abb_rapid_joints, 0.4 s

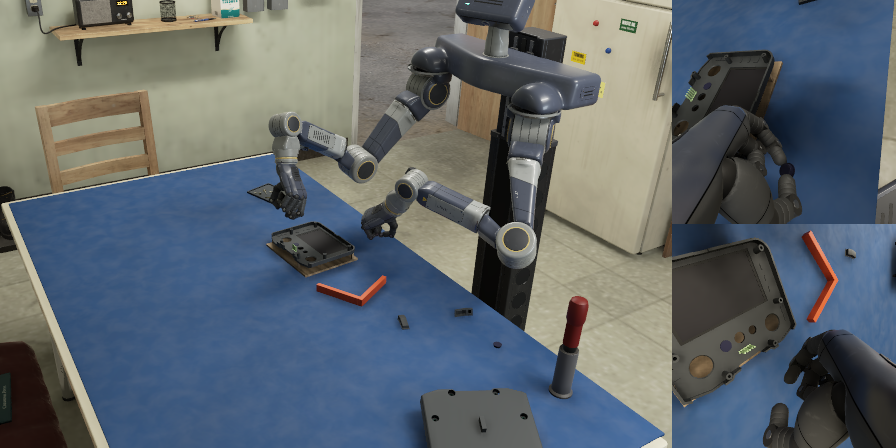R joints 3 52 -8 68 30 -105 -107, 603 -144 890, 46 -18 -87, -32 88 -35, 11, tips 18 28 106, 18 66 108, 6 43 74, -9 40 66, -21 39 60. L joints 39 46 -92 108 54 -66 20, 351 -29 809, -28 -11 -95, -63 77 10, 4, tips 18 -33 106, 19 -59 108, 6 -45 63, -10 -43 56, -22 -42 51. Torso joints 529. Base. Camera 1356 1382 1728, -46 -76 -45, -86 51 2
T_ROB_R: MoveAbsJ [3.5,52.2,-8.2,68.1,30.2,-105.3,-106.7], vmax, fine, tool0;
T_ROB_R: g_MoveTo 11.5;
T_ROB_R: Set_thumb [17.8,28.2,106.2];
T_ROB_R: Set_index [17.8,66.0,107.6];
T_ROB_R: Set_middle [6.5,43.3,73.9];
T_ROB_R: Set_ring [-9.5,40.1,66.0];
T_ROB_R: Set_little [-21.5,39.3,59.7];
T_ROB_L: MoveAbsJ [39.2,46.4,-91.7,107.8,54.0,-66.4,19.8], vmax, fine, tool0;
T_ROB_L: g_MoveTo 3.8;
T_ROB_L: Set_thumb [17.9,-33.0,106.5];
T_ROB_L: Set_index [18.5,-58.9,107.8];
T_ROB_L: Set_middle [6.4,-44.7,62.9];
T_ROB_L: Set_ring [-9.9,-43.1,55.9];
T_ROB_L: Set_little [-21.8,-41.9,51.0];
Set_torso [529.4];
Set_base [0.0,0.0,0.0];

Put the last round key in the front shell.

T_ROB_R: MoveAbsJ [2.9,46.8,-10.9,78.7,30.5,-106.2,-111.2], vmax, fine, tool0;
T_ROB_R: Set_thumb [17.7,28.0,106.2];
T_ROB_R: Set_index [17.7,66.0,107.6];
T_ROB_R: Set_middle [6.4,43.3,74.0];
T_ROB_R: Set_ring [-9.5,40.1,66.2];
T_ROB_R: Set_little [-21.4,39.3,59.7];
T_ROB_L: MoveAbsJ [38.6,48.9,-84.6,100.1,69.6,-69.9,17.0], vmax, fine, tool0;
T_ROB_L: g_MoveTo 0.0;
T_ROB_L: Set_thumb [17.6,-36.5,104.6];
T_ROB_L: Set_index [19.4,-53.7,105.3];
T_ROB_L: Set_middle [6.4,-44.5,63.6];
T_ROB_L: Set_ring [-10.0,-43.4,55.7];
T_ROB_L: Set_little [-21.2,-41.1,51.1];
